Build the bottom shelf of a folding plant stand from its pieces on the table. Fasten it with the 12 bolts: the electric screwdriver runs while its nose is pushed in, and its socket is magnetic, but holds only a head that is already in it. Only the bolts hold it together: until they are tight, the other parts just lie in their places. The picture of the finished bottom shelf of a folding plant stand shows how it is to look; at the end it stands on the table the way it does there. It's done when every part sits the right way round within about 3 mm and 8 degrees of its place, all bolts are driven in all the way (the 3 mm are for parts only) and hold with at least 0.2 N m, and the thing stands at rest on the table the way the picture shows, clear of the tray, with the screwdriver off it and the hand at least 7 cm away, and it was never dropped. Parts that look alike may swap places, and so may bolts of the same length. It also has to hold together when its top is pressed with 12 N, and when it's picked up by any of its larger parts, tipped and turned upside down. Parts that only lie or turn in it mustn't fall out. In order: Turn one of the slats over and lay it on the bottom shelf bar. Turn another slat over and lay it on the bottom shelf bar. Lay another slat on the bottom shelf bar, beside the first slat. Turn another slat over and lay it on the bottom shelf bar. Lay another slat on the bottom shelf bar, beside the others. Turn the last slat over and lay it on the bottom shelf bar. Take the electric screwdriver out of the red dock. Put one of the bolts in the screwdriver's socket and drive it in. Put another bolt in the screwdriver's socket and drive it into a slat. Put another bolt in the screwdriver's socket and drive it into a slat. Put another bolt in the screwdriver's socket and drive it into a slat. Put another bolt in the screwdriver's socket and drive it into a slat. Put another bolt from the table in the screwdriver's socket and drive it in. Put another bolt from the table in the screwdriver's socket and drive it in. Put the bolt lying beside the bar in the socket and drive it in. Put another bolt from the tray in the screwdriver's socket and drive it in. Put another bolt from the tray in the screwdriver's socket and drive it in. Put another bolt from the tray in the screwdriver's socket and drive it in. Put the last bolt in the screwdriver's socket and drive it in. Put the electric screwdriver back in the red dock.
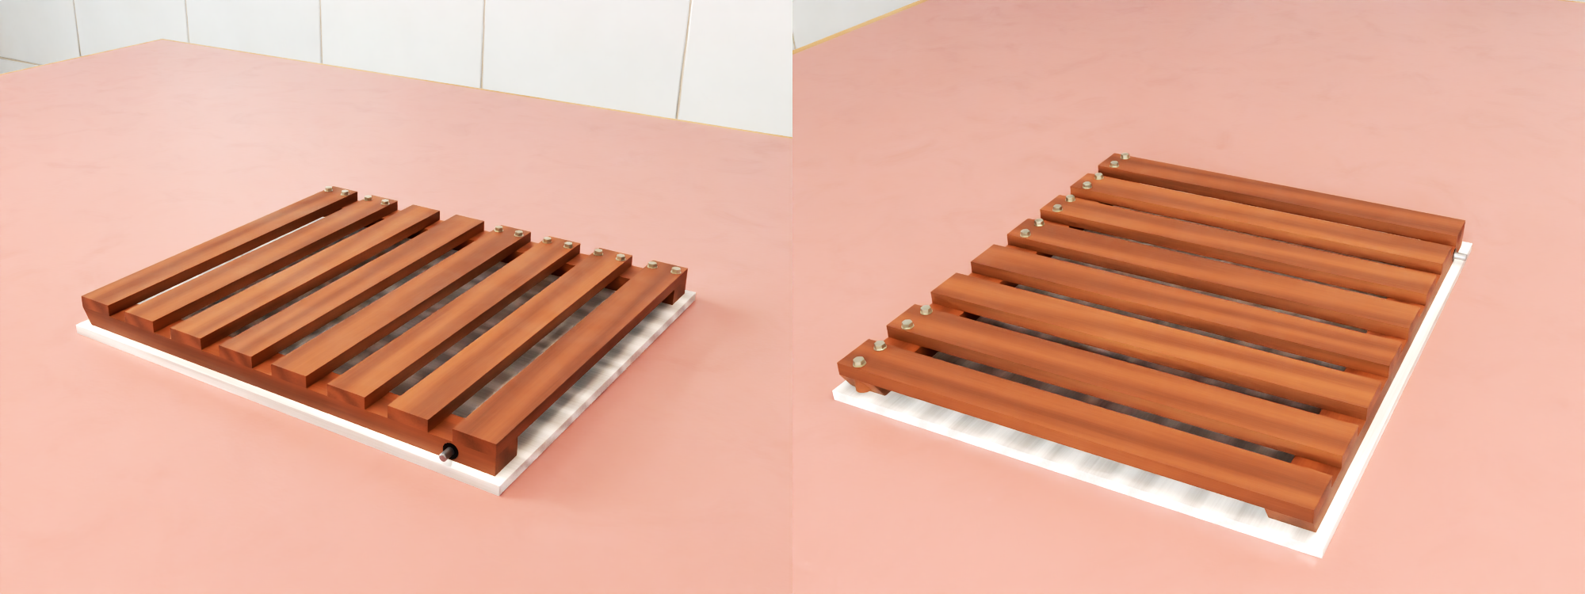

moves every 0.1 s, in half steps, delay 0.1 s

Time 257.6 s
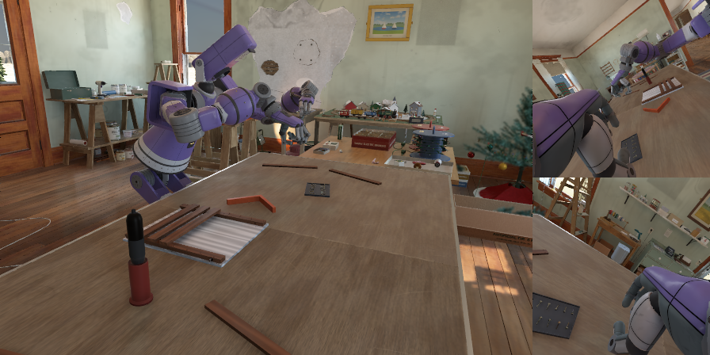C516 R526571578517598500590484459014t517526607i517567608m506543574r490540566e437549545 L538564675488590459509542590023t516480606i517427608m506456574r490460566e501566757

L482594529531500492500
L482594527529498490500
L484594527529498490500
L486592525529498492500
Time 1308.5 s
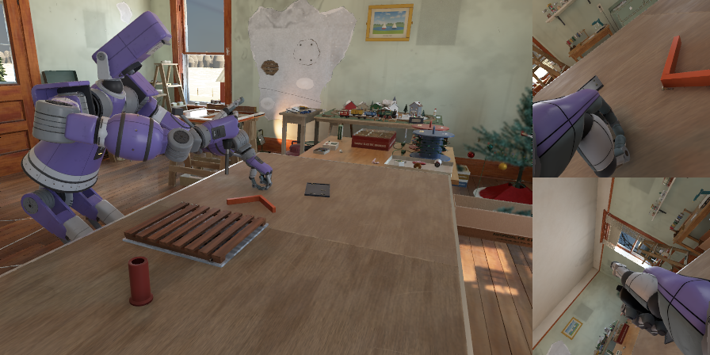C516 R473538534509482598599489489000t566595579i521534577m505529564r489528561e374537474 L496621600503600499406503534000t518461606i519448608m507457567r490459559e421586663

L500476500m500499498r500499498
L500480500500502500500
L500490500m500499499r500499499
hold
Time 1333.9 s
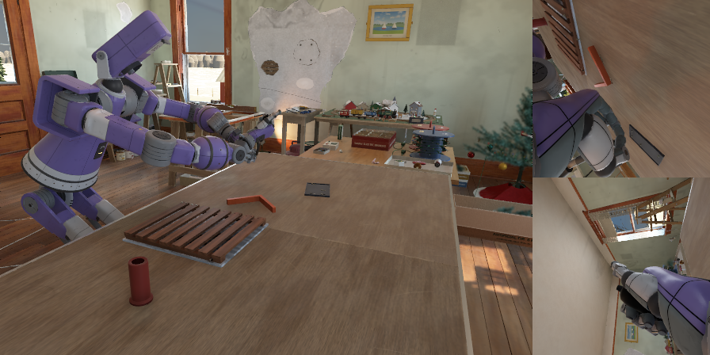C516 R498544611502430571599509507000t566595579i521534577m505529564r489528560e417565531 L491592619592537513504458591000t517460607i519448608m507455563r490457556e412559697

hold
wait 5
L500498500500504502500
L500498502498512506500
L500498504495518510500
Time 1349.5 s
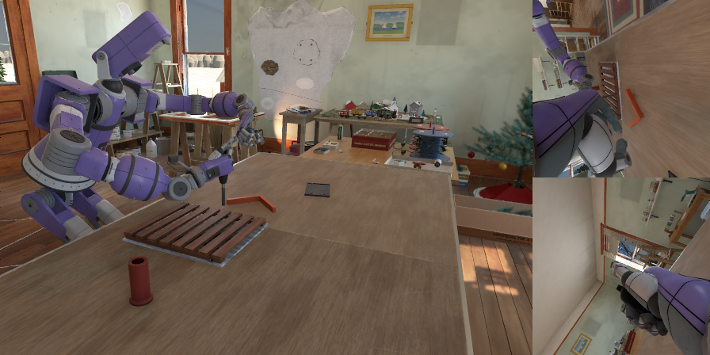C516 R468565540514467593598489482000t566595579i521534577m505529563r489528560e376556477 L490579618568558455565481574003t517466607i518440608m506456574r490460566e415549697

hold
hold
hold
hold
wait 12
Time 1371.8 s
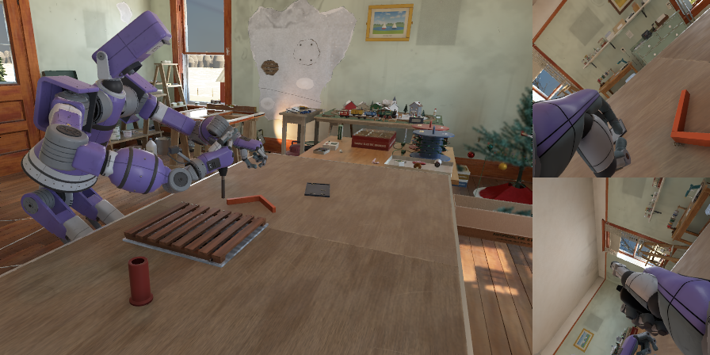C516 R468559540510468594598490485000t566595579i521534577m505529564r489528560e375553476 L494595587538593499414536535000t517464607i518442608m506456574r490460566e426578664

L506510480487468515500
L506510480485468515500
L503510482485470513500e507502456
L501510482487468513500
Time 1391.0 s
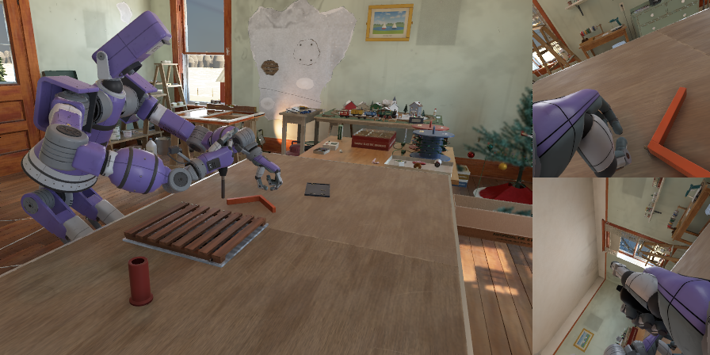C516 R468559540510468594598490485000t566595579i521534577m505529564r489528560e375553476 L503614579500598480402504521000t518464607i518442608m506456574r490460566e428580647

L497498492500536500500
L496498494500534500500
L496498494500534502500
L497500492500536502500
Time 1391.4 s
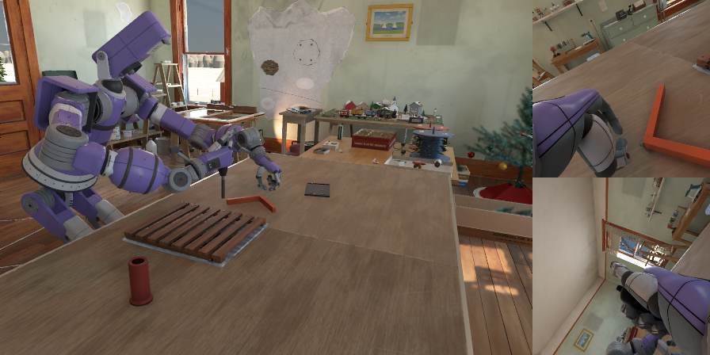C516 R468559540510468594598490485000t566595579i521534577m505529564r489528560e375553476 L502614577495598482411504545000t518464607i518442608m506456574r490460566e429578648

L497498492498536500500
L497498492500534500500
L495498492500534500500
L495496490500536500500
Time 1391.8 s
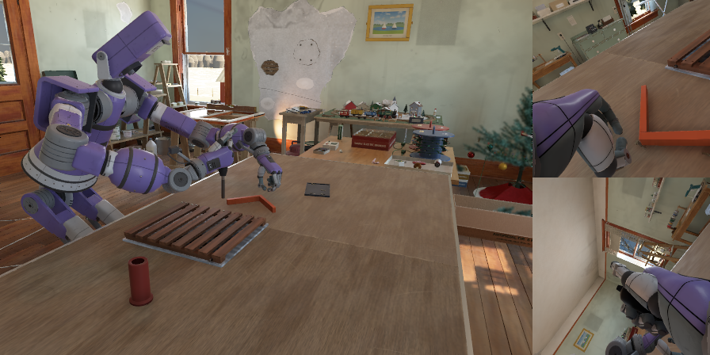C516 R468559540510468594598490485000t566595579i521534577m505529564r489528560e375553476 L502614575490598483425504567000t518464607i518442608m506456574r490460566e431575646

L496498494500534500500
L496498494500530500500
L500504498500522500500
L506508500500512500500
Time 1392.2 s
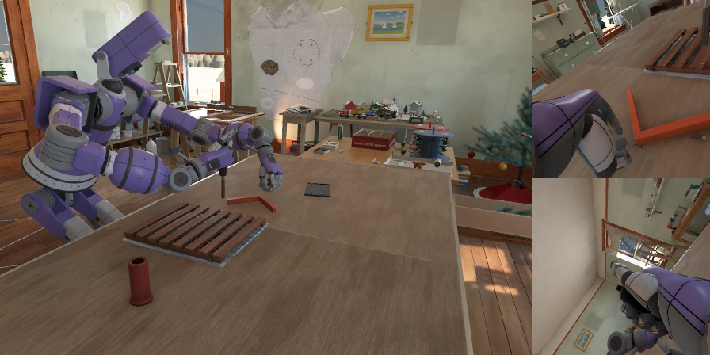C516 R468559540510468594598490485000t566595579i521534577m505529564r489528560e375553476 L500613574486598486444504583000t518464607i518442608m506456574r490460566e433571640

L508512503
L504506502500502500500
hold
hold
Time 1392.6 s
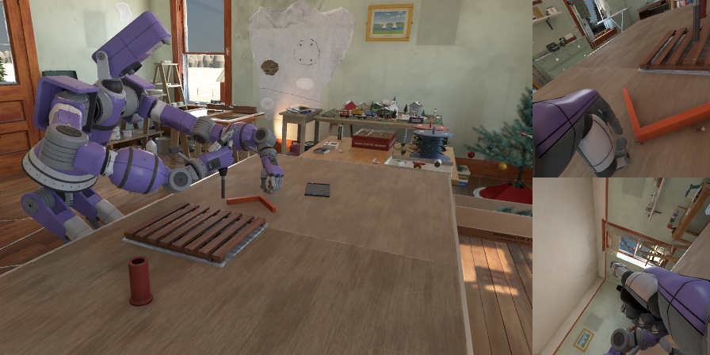C516 R468559540510468594598490485000t566595579i521534577m505529564r489528560e375553476 L501615574485598487449504586000t518464607i518442608m506456574r490460566e434569637

L500500500
hold
hold
hold
L500500500
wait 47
L496502498
L488506495
L487512493
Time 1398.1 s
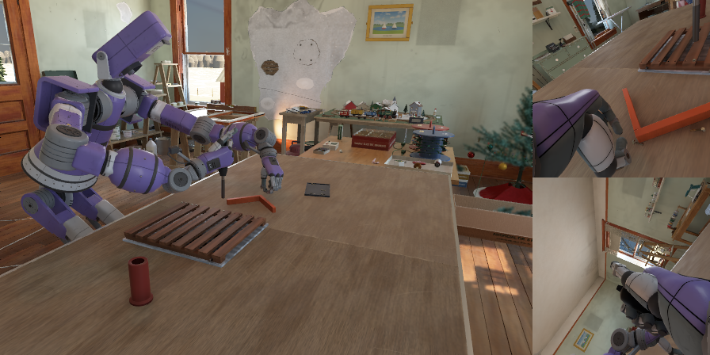C516 R468559540510468594598490485000t566595579i521534577m505529564r489528560e375553476 L501615574485598487449504586000t518464607i518442608m506456574r490460566e434569637

L490516495
L494518498
L496518498
L498514500
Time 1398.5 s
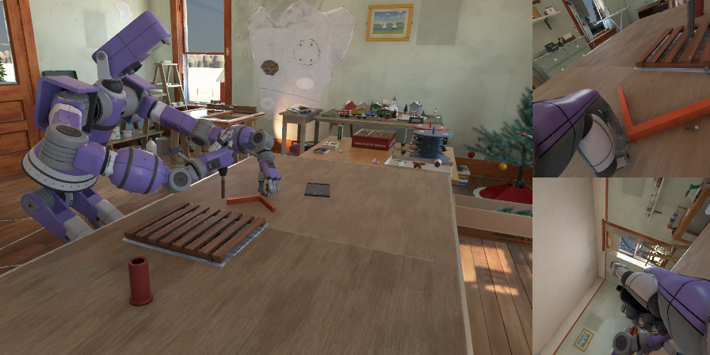C516 R468559540510468594598490485000t566595579i521534577m505529564r489528560e375553476 L499618573485598487449504586000t518464607i518442608m506456574r490460566e433572638

L498510500
L498508500
L498508500
hold
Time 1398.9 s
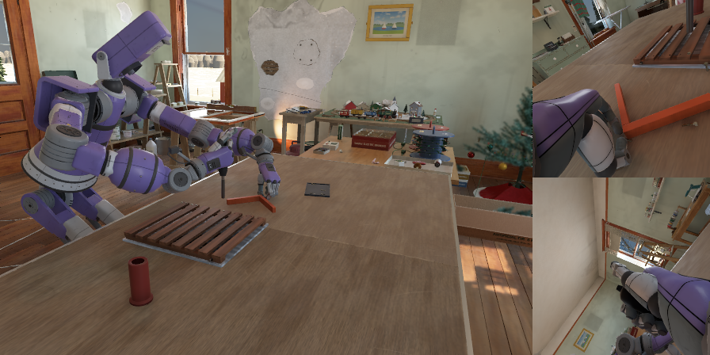C516 R468559540510468594598490485000t566595579i521534577m505529564r489528560e375553476 L499621573485598487449504586000t518464607i518442608m506456574r490460566e432573637

hold
hold
hold
hold
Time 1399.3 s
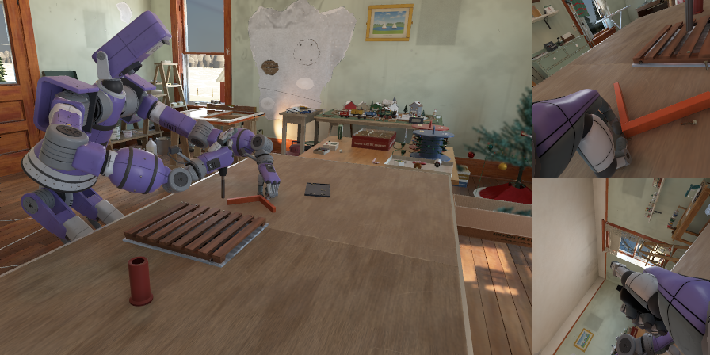C516 R468559540510468594598490485000t566595579i521534577m505529564r489528560e375553476 L499621573485598487449504586000t518464607i518442608m506456574r490460566e432573637

Lt499500500
hold
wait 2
L498500504500496500500e501500514
L497502508500494500500
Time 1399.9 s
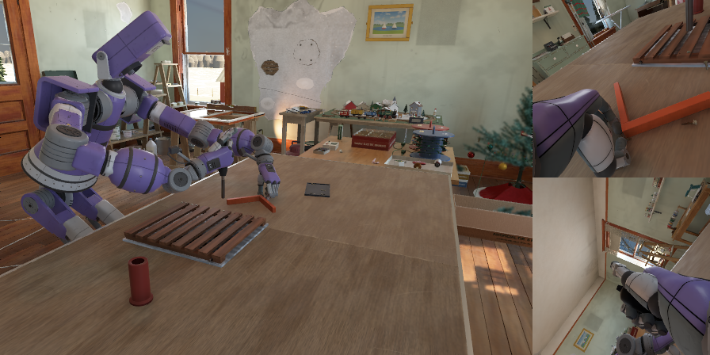C516 R468559540510468594598490485000t566595579i521534577m505529564r489528560e375553476 L499621573485598487449504586000t517464607i518442608m506456574r490460566e432573637

L495502512500492500500
L493502512500490500500
L493500512500490500500t500501500
L495500514500488500500t501501500
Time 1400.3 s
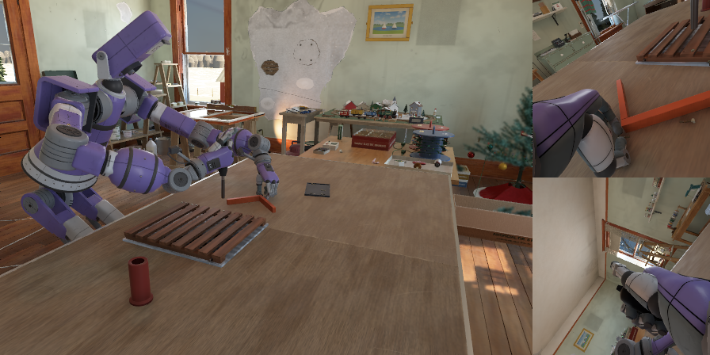C516 R468559540510468594598490485000t566595579i521534577m505529564r489528560e375553476 L498622575487598486444504582000t517463606i518442608m506456574r490460566e431575642

L493500512500484500500
L491502511500482502500
L491502511500482500500
L493502513500480500500
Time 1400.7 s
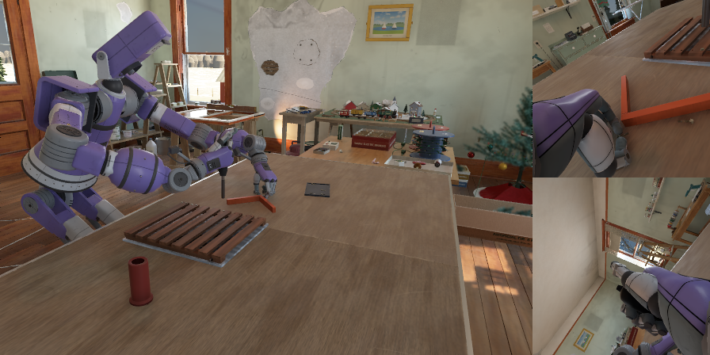C516 R468559540510468594598490485000t566595579i521534577m505529564r489528560e375553476 L496622577488598485434503575000t518464606i518442608m506456574r490460566e429578648

L491502511500480500500t499500501
L489502511500480500500t499500501
L489502509500480500500
L489500511500480500500
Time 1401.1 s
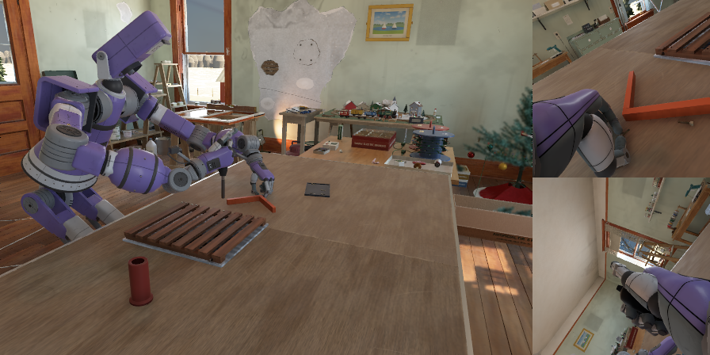C516 R468559540510468594598490485000t566595579i521534577m505529564r489528560e375553476 L495622579490598483425504566000t518463606i518442608m506456574r490460566e427581653

L493494508500486500500t500502501
L498488504500492500500
L504482504
L507478511
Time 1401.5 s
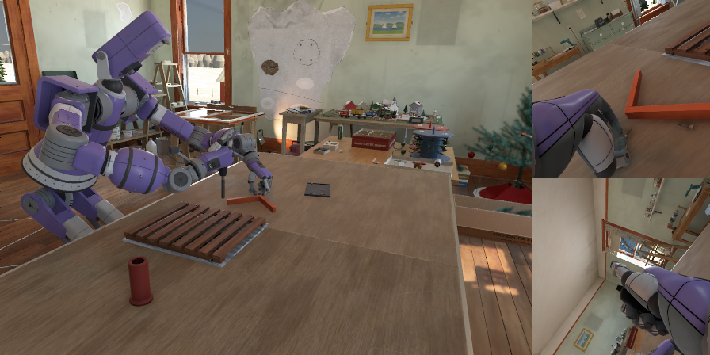C516 R468559540510468594598490485000t566595579i521534577m505529564r489528560e375553476 L493620581492598482418504557000t517464607i518442608m506456574r490460566e425582656

L511476517
L509480519
L505490512
hold
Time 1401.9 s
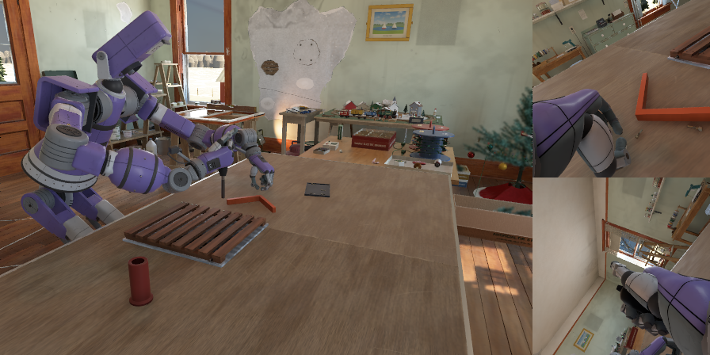C516 R468559540510468594598490485000t566595579i521534577m505529564r489528560e375553476 L495616584492598482418504557000t517464607i518442608m506456574r490460566e426580658

hold
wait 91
L500498500500498500500
L500498500502494500500
L498500498504490500500
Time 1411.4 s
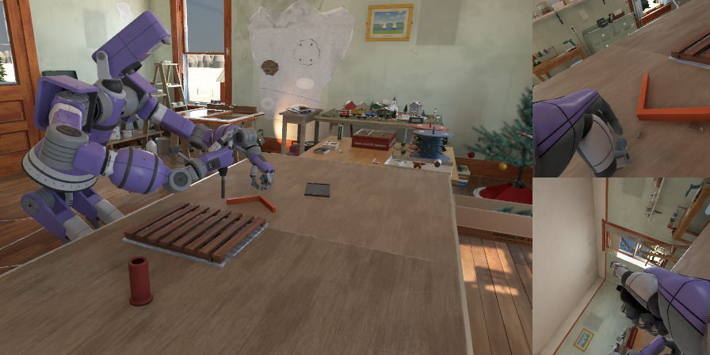C516 R468559540510468594598490485000t566595579i521534577m505529564r489528560e375553476 L495616585492598482417504556000t517464607i518442608m506456574r490460566e426580658

L496500496506482498500
L494500494508476497500
L495498492510472497500
L495498492510470497500
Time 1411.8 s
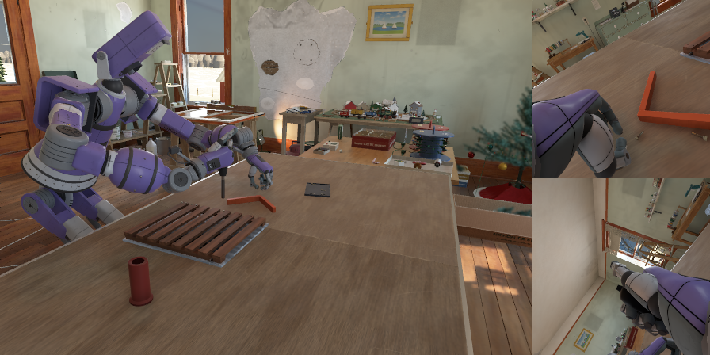C516 R468559540510468594598490485000t566595579i521534577m505529564r489528560e375553476 L495616584495599486411502546000t517464607i518442608m506456574r490460566e426581657

L495498492510470495500
L495500492512470495500e506500476
L495498492510470497500
L495496492510470497500
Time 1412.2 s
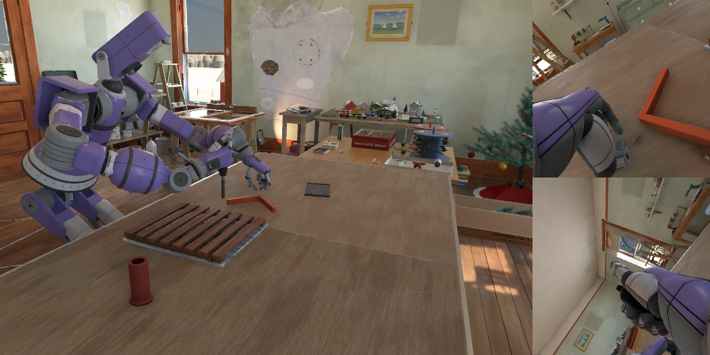C516 R468559540510468594598490486000t566595579i521534577m505529564r489528560e375553476 L494615582501600494403502522000t517464607i518442608m506456574r490460566e426582652

L494498494508478497500
L498500496506486496500
L500500498504492498500
L500500500
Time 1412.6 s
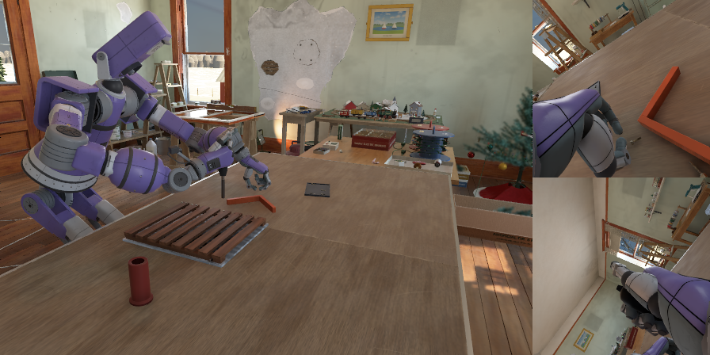C516 R468559540510468594598490485000t566595579i521534577m505529564r489528560e375553475 L493615581503600499400503509000t517464607i518442608m506456574r490460566e427582647

hold
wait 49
L498502498
L497510490500502500500
L495518484500504500500
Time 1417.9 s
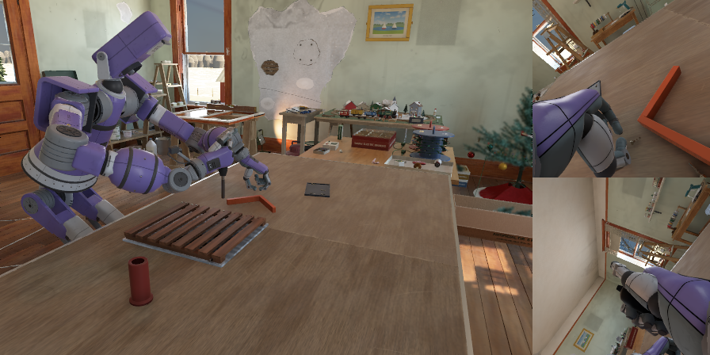C516 R468559540510468594598490485000t566595579i521534577m505529564r489528560e375553476 L493616581503600500400503507000t517464607i518442608m506456574r490460566e427582646

L497522482500504500500
L499522484500504500500
L499518490
L498514498
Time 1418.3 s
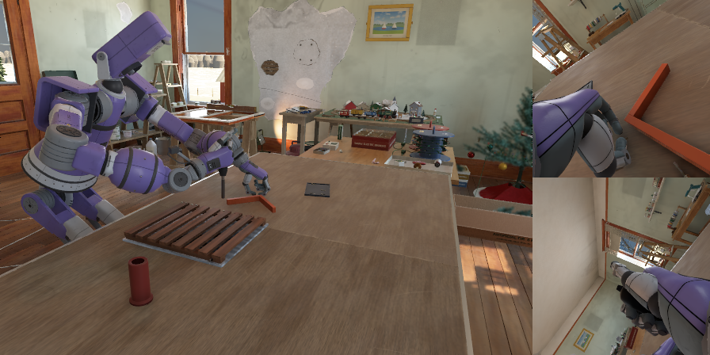C516 R468559540510468594598490485000t566595579i521534577m505529564r489528560e375553476 L493620577503600500401503510000t517464607i518442608m506456574r490460566e426583644

L500510500
L500506500
L500504500
hold
Li500501500
Lt501499500
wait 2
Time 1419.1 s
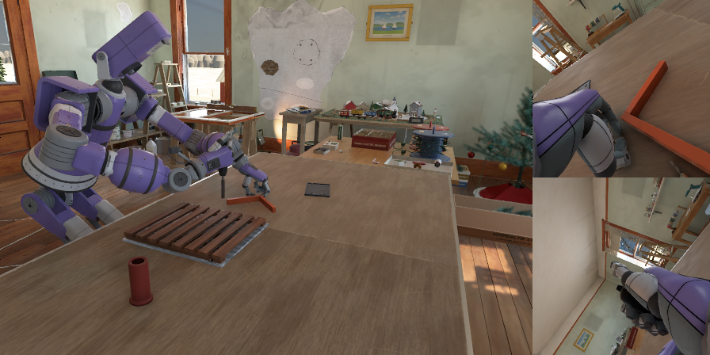C516 R468559540510468594598490485000t566595579i521534577m505529564r489528560e375553476 L492622577504600500401504511000t517464606i518442608m506456574r490460566e426584643

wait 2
L500502500
L500500500t500498500i500503500
Lt500496500i501505500
hold
Lt500497500i501505500
Lt500497500i500503500
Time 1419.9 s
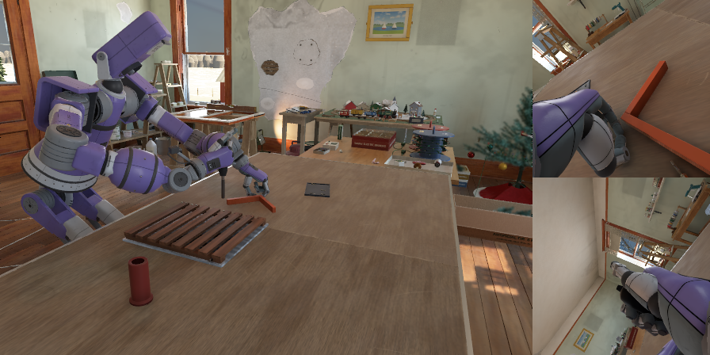C516 R468559540510468594598490485000t566595579i521534577m505529564r489528560e375553476 L493622577503600500401503511000t518461606i519446608m507456574r490460566e426584643

Lt500501500i500501500
Lt500498498i500502498m500500499r500500499
Lt501497497i501504497m500500497r500500497
Lt501496497
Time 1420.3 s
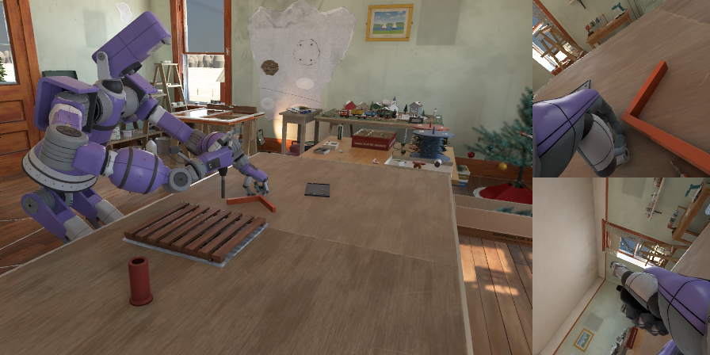C516 R468559540510468594598490485000t566595579i521534577m505529564r489528560e375553476 L493622577503600500401503511000t518460606i519447608m507456574r490460566e426584643

Lt501495497i501505497m500500497r500500497
Lt500494497m500500497r500500497
Lm500500497
Lm500500497r500500497
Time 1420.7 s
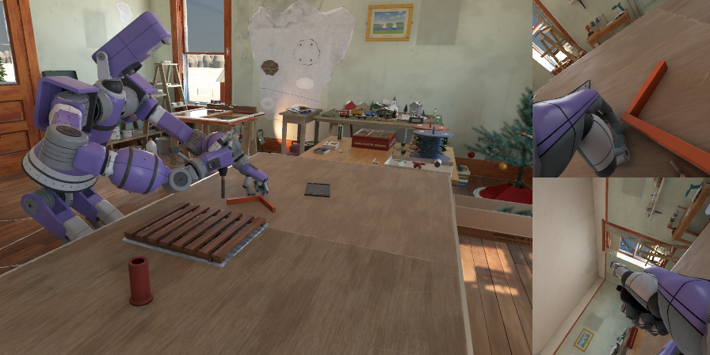C516 R468559540510468594598490485000t566595579i521534577m505529564r489528560e375553476 L493622577503600500401503511000t518460606i519448608m507456570r490460561e426584643

L500496500m500500497r500499497
L498492500m500500497
L500484500i501506497m500500497r500499498
L500480502m500500497r500499498
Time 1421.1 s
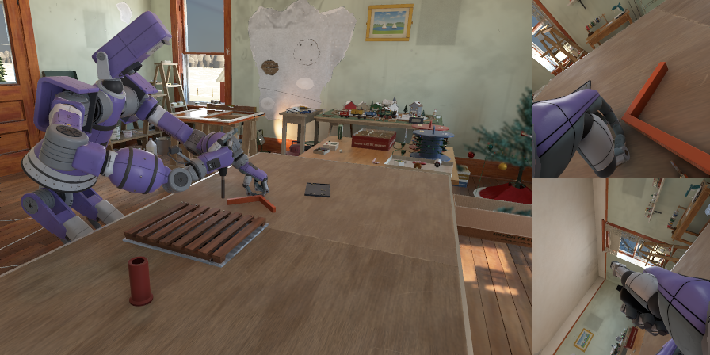C516 R468559540510468594598490485000t566595579i521534577m505529564r489528560e375553476 L492621577503600500401503511000t518460606i519447608m507456566r490459558e426584643

L500478502
L500480500m500499498r500499499
L500488500r500499499
hold
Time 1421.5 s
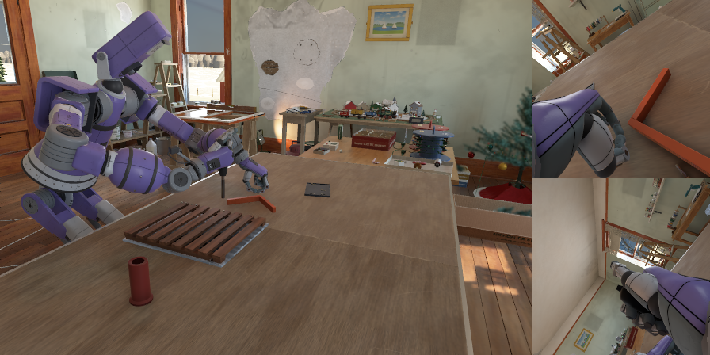C516 R468559540510468594598490485000t566595579i521534577m505529564r489528560e375553476 L492616577504600500401504511000t518460606i519448608m507455563r490458556e427583644

hold
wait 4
Lt501493496i501507496
Lt501488493i502511493m500500501r500500501
Lt502485490i503514490
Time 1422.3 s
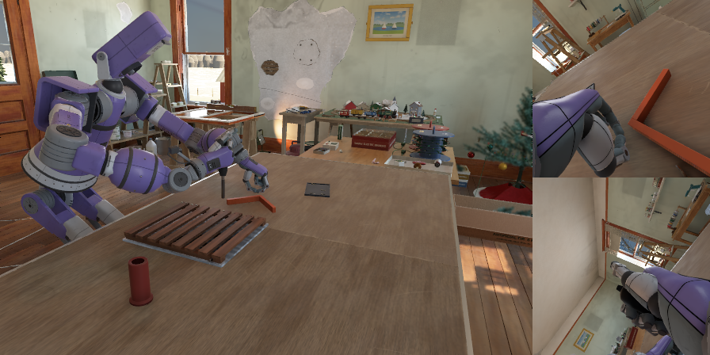C516 R468559540510468594598490485000t566595579i521534577m505529564r489528560e375553476 L492616577503600500401503511000t518460606i519448608m507455563r490457556e427583644

Lt502484490
Li503515489
Lm500500499r500500499
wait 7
L500492498
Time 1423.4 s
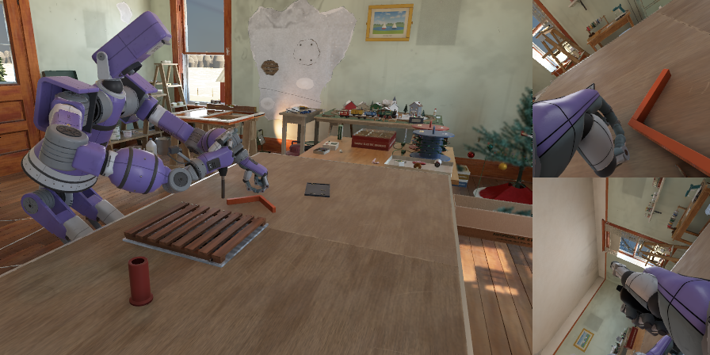C516 R468559540510468594598490485000t566595579i521534577m505529564r489528560e375553476 L492616577503600500401503511000t518460606i519448608m507455563r490457556e427583644

L500478498
L498466502502506498500e509482509
L493464510509514493500
L491468517515522489500
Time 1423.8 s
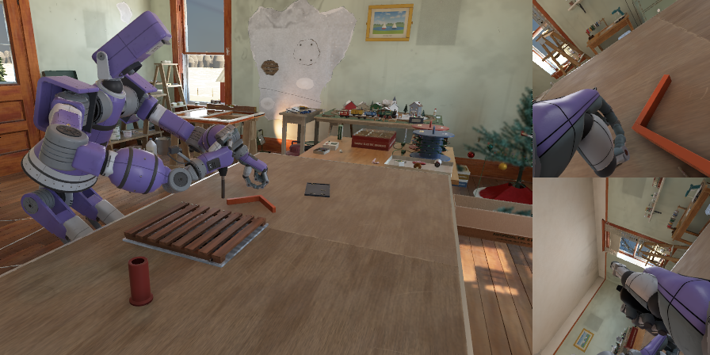C516 R468559540510468594598490485000t566595579i521534577m505529564r489528560e375553476 L492612577504600500401504512000t518460606i519448608m507455563r490457556e428581644

L490482521519528487500
L490490521519530485500
L488492521519530485500
L486494521517528487500
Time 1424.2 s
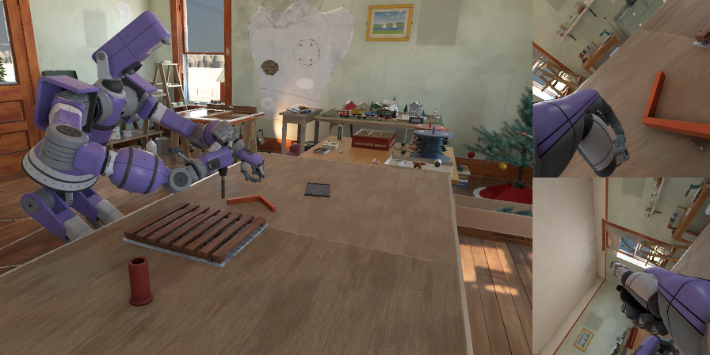C516 R468559540510468594598490486000t566595579i521534577m505529564r489528560e375553476 L490607582517598512407512535000t518460606i519448608m507455563r490457556e428579651

L486494521519528487500
L488494519519530485500
L488494521519530485500
L486494521517528487500
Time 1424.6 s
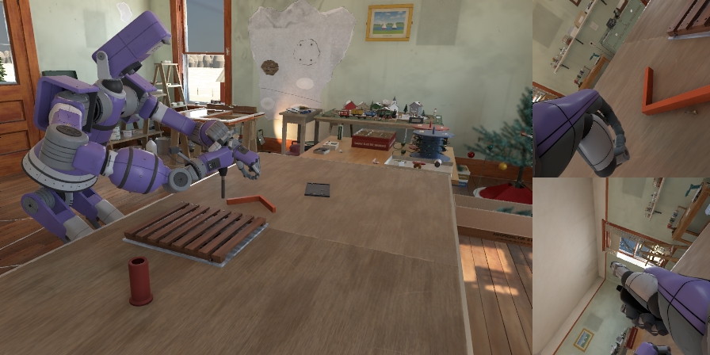C516 R468559540510468594598490485000t566595579i521534577m505529564r489528560e375553476 L488606586529594520417514554000t518460606i519448608m507455563r490457556e427577659

L486494519517528487500e497482542
L488494519519530487500
L488494521519530485500
L486494523519530485500
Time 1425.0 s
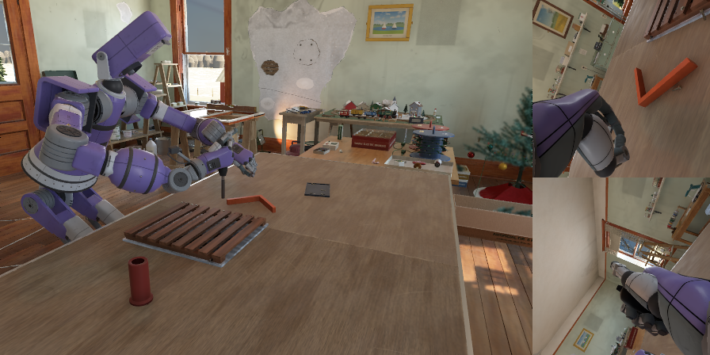C516 R468559540510468594598490485000t566595579i521534577m505529564r489528560e375553476 L486604591543587525432514572000t518460606i519448608m507455563r490457556e426574668

L488494523517528487500
L488494523517528487500
L488494523519530485500
L488494523519530485500
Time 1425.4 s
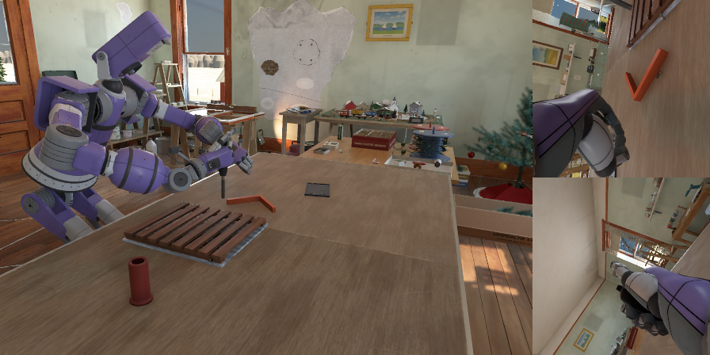C516 R468559540510468594598490485000t566595579i521534577m505529564r489528560e375553476 L484602596560576524454508588000t518460606i519448608m507455563r490457556e424571677

L488494523517528487500
L488494521517528487500
L488496521519530485500
L490496523519530485500
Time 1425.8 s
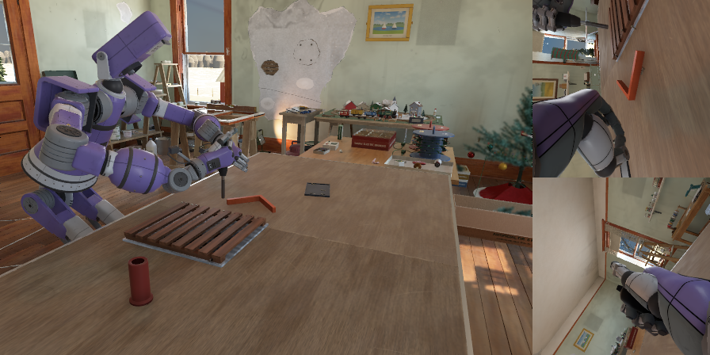C516 R468559540510468594598490485000t566595579i521534577m505529564r489528560e375553476 L482601601571567521472500596000t518460606i519448608m507455563r490457556e420567685

L490496525519528487500
L490494525517528487500
L490496525517530485500
L490496525519530485500
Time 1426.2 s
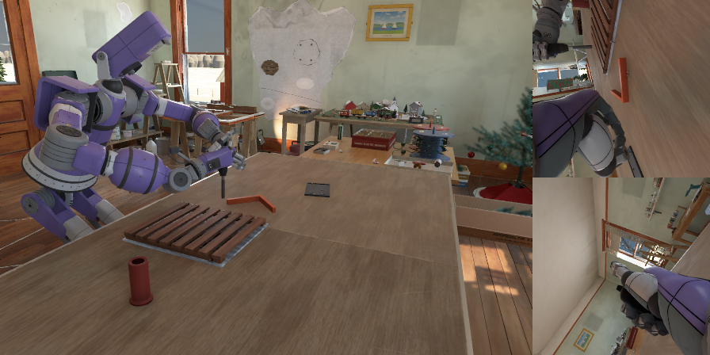C516 R468559540510468594598490485000t566595579i521534577m505529564r489528560e375553476 L480599606582555511495487599000t518460606i519448608m507455563r490457556e416562693

L488494525519530485500
L488496525519528487500
L490494525517528487500
L492494523517526487500
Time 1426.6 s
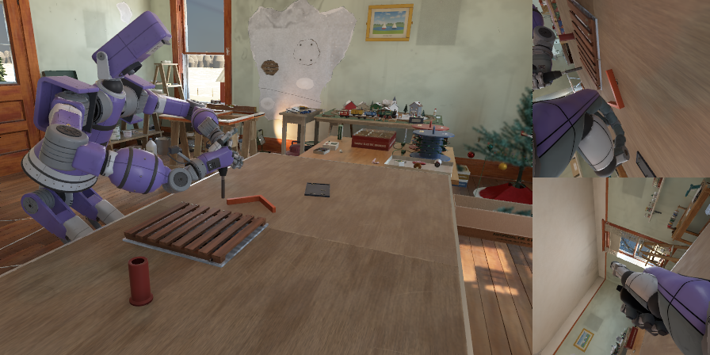C516 R468559540510468594598490485000t566595579i521534577m505529564r489528560e375553476 L478598610589547501512474596000t518460606i519448608m507455563r490457556e411556700

L495496518513520491500
L497498510506512494500e493480510
hold
hold
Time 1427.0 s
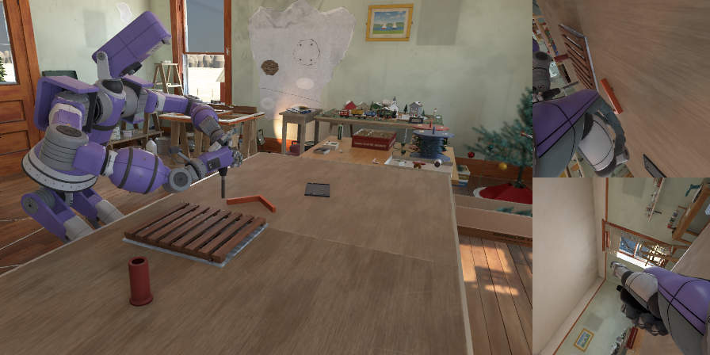C516 R468559540510468594598490485000t566595579i521534577m505529564r489528560e375553476 L477597614591540491524464590000t518460606i519448608m507455563r490457556e408551703

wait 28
Lt503485491
hold
hold
hold
hold
hold
hold
hold
hold
hold
R500496504500498500500
R503488510502498500500
